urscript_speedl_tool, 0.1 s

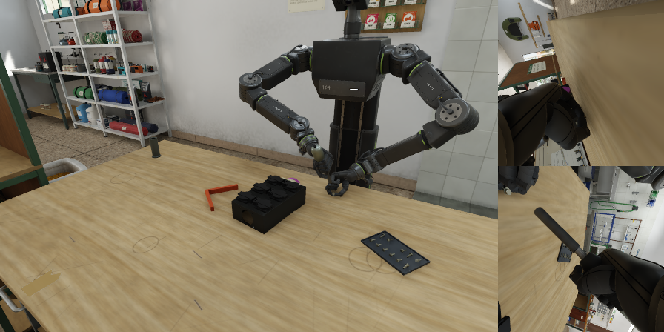R 209 442 843, -27 62 -74, 93 -3 -37, 0, tips 31 54 86, 16 28 63, 5 26 63, -7 23 60, -18 22 60. L 284 572 942, -48 54 -69, 82 0 -57, 0, tips 14 -33 90, 16 -45 91, 6 -37 56, -8 -34 51, -18 -34 45. Base. Camera 577, -2 42 91, 100 5 0

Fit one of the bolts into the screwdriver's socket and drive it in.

speedl(in_tool([0.102, 0.018, 0.001, 0.00, 0.00, 0.00]), a=5) # right
rq_move(255) # right
set_thumb([0.000, 0.000, 0.000]) # right
set_index([0.000, 0.000, 0.000]) # right
set_middle([0.000, 0.000, 0.000]) # right
set_ring([0.000, 0.000, 0.000]) # right
set_little([0.000, 0.000, 0.000]) # right
speedl(in_tool([0.000, 0.000, 0.000, 0.00, 0.00, 0.00]), a=5) # left
rq_move(255) # left
set_thumb([0.000, 0.000, 0.000]) # left
set_index([0.000, 0.000, 0.000]) # left
set_middle([0.000, 0.000, 0.000]) # left
set_ring([0.000, 0.000, 0.000]) # left
set_little([0.000, 0.000, 0.000]) # left
set_base([0.000, 0.000, 0.00])
